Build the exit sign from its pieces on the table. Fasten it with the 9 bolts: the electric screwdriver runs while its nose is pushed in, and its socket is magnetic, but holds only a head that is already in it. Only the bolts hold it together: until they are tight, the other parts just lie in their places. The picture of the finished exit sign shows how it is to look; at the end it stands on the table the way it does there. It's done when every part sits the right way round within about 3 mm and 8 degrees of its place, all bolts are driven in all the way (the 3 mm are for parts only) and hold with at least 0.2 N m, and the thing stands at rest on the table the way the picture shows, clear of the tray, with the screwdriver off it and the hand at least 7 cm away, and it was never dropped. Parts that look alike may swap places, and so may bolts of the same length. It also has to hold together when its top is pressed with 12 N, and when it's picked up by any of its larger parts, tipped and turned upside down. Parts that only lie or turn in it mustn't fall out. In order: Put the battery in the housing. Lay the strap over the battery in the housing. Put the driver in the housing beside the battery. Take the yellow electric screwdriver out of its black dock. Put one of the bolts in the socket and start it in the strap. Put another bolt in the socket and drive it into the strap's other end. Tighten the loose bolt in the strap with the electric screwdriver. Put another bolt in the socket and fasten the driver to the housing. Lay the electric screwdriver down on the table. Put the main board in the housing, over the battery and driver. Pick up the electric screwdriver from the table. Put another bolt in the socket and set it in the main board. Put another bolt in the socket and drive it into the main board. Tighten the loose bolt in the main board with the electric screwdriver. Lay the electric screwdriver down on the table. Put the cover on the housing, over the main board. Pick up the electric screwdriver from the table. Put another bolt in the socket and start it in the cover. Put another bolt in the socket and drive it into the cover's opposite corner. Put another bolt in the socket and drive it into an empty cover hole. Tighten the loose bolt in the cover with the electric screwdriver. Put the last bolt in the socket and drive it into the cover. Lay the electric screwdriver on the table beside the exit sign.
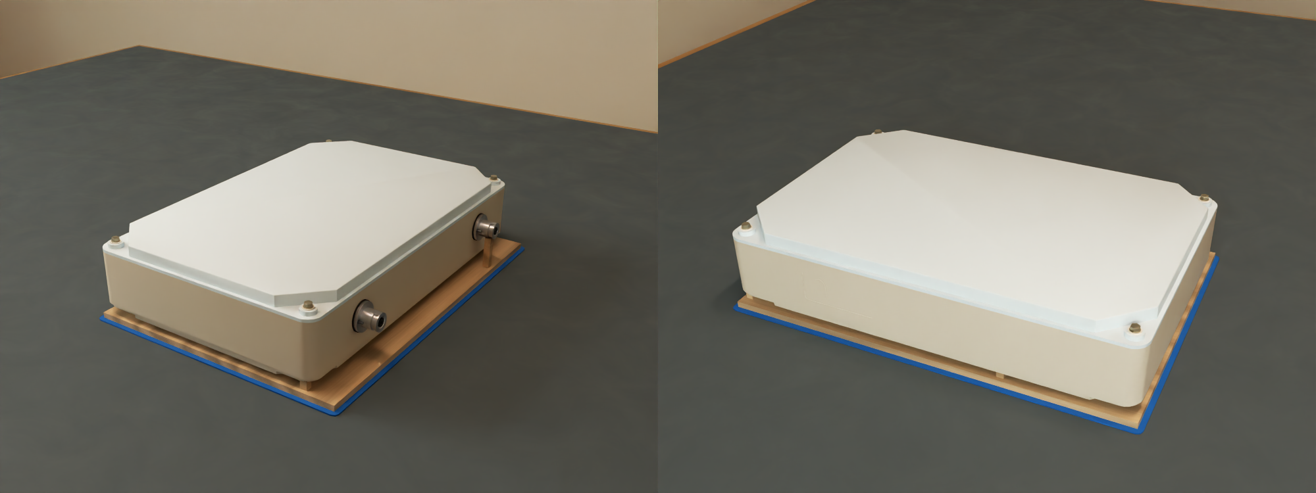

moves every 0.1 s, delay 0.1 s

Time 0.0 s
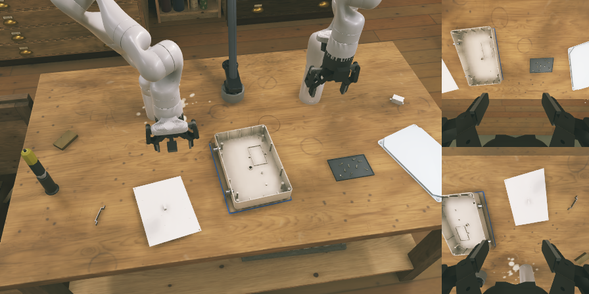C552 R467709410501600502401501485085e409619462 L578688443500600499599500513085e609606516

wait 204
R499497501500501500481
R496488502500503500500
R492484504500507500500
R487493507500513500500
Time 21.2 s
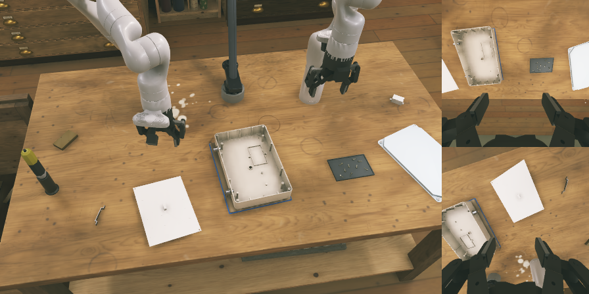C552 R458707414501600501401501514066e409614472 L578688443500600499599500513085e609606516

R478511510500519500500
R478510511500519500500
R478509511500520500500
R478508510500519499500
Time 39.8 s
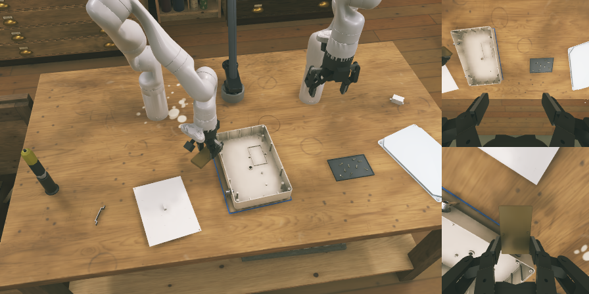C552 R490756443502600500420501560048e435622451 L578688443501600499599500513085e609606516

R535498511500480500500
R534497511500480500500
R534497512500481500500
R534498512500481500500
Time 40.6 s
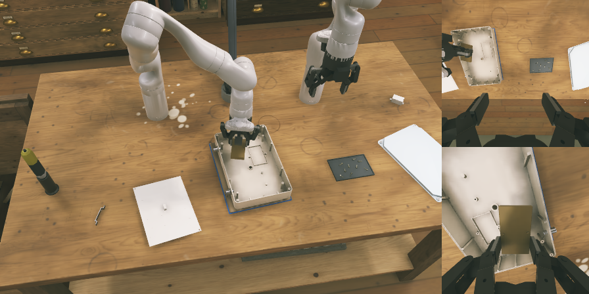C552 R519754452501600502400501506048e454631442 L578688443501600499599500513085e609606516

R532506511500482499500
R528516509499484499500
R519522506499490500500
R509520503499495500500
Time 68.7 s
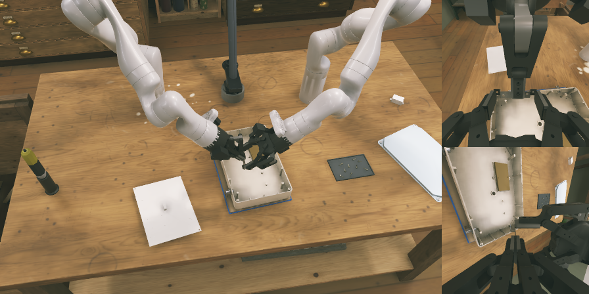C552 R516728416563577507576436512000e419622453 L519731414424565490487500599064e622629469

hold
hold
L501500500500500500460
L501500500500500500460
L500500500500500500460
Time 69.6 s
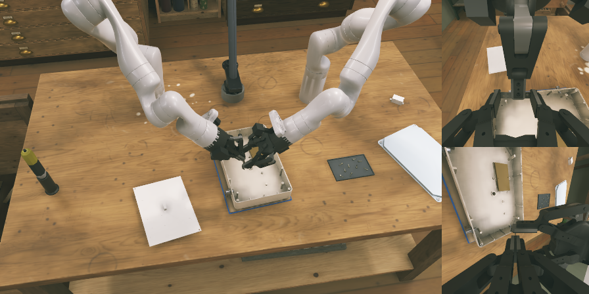C552 R516728416563577507576436512000e419622453 L519731414424565489487500599051e622629469

hold
hold
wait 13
R501500500500500500514
R501500500500500500509
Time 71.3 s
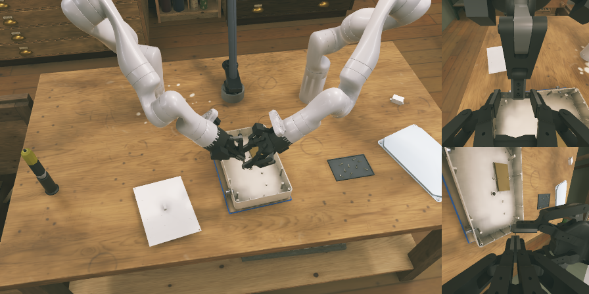C552 R516728416563577508576436512000e419622453 L519731414424565489486500599051e622629469

hold
hold
R499500500 L502501498
R495495499 L506506500501500499500
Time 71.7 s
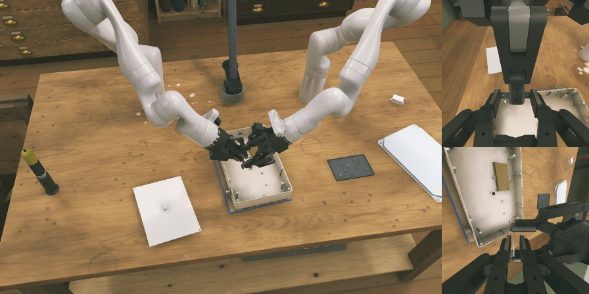C552 R517728416563577507576436512015e419622453 L519731415424565490487500599051e622629469

R489488497500500501500 L512513502502499499500
R482488491499500506500 L512516507506495498500
R477494485498500512500 L511516510510491495500
R475502481498500516500 L507513513513489493500
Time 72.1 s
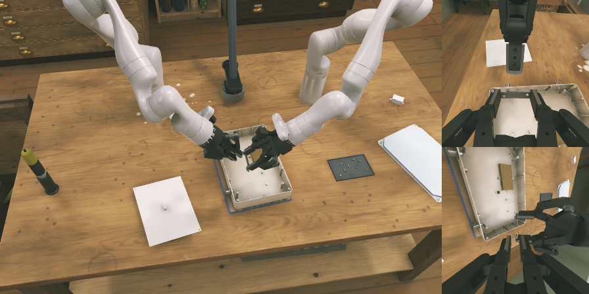C552 R511724413559581507580441512015e419620457 L523736416426567490482494598051e623630469

R476509480498500517500 L506510512513488492500
R476513479497500518500 L505508513513487492500
R476512478497500519500 L504507513512487492500
R477511479497500519500 L505507512512487492500
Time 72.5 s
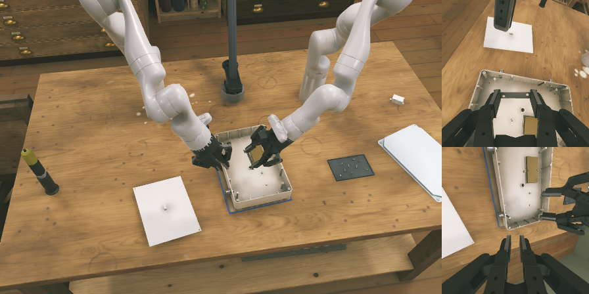C552 R501728405538593504592462514015e428618458 L526741422436576492463479590051e613624473

R478511480497500519500 L505507512511487491500
R479511481497500519500 L505508513511486491500
R479511480497500518500 L504508514511486492500
R481509483498500515500 L505508513510485492500
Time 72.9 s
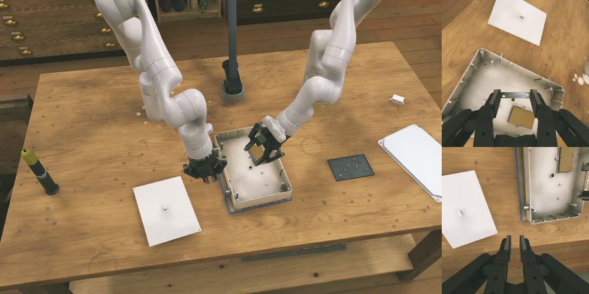C552 R492732396513599500598487515015e439620455 L528744427446584493443470576051e600619479

R485507487499500511500 L505507512509486492500
R492504492499499507500 L504507512508486492500e470494515
R497503497 L503507512508486492500
R500501500499500501500 L502506513507486492500
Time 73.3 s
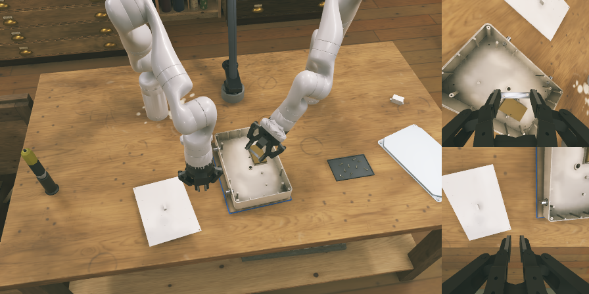C552 R487734392500600499599500515015e445623451 L531747433457590495425468558051e590616485

L503507513507486492500e472497514
L503507513507485492500
L503507512506485492500
L503508511506485492500
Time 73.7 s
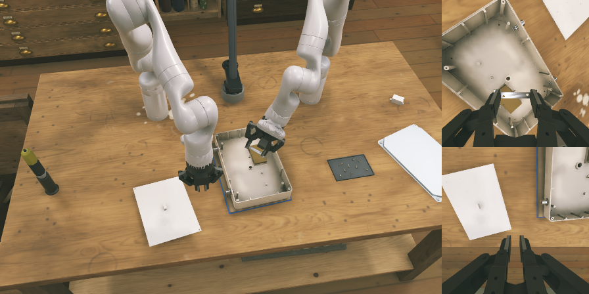C552 R487734392499600498599501515015e446623451 L532750439468595497411472537051e578615490

L504508512505485491500
L504508512505484491500
L503507513504484491500e473503513
L503508513504484491500
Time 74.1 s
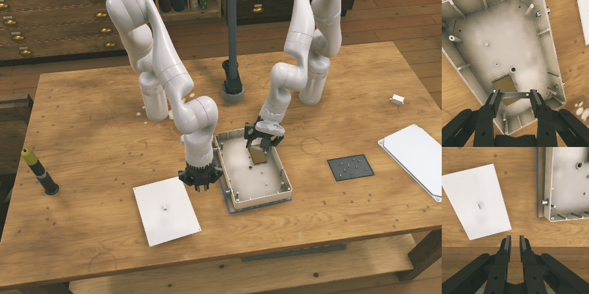C552 R487734392499600498599501515015e446623451 L534753444480598498403481513051e569615495

L503508513504484491500
L504510513503483491500
L504516513502484491500
L503521512502486492500
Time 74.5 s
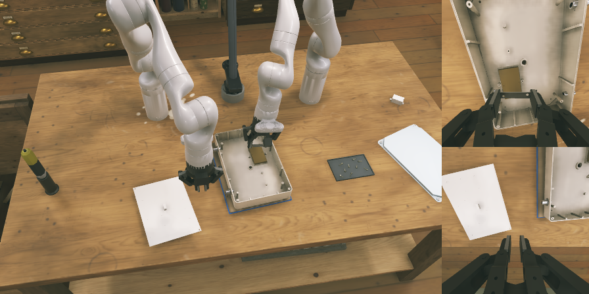C552 R487734392499600498599501515015e446623451 L536757450493600500401493488051e559617499

L502522508502491495500
L501517503500496498500
L501512501
L501509501
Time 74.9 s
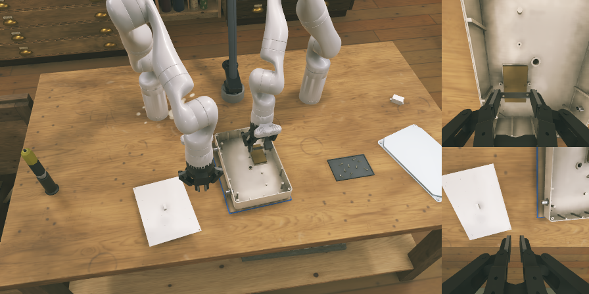C552 R487734392499600498599501515015e446623451 L537765453500600501403500477051e550622499

L501505500
L500503499
hold
hold
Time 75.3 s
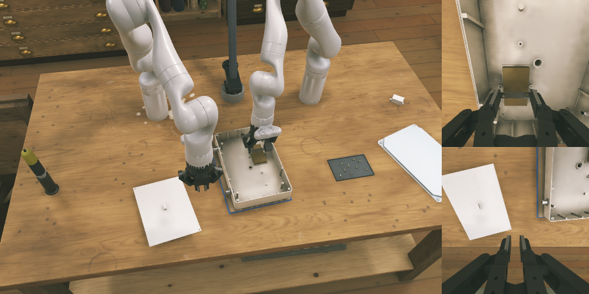C552 R487734392499600498599501515015e446623451 L537767453499600500403499477051e549623497

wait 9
L500501500501500500500
L500504500502500501500
L500507500503500501500
L500508501504500501500
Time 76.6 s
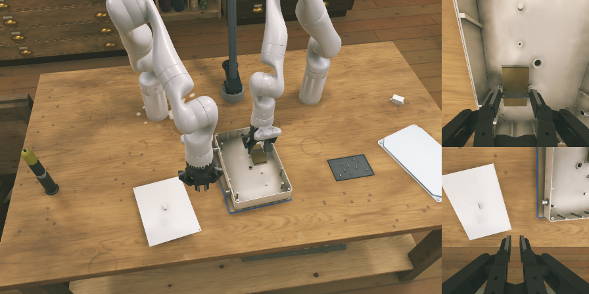C552 R487734392499600498599501515015e446623451 L537768452499600502403499477051e549624496

L499506501503500501500
L501504500
L500502499
L501501500
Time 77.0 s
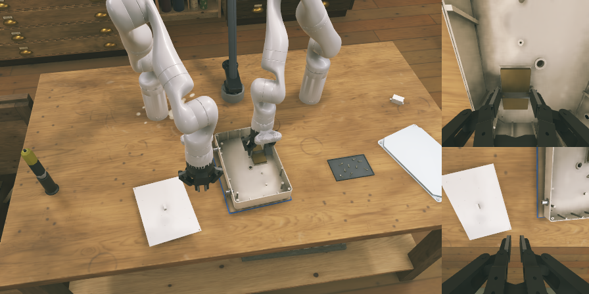C552 R487734392499600498599501515015e446623451 L537771453498600505403499477051e549625492

L501501500
L500502501
L499503501
hold
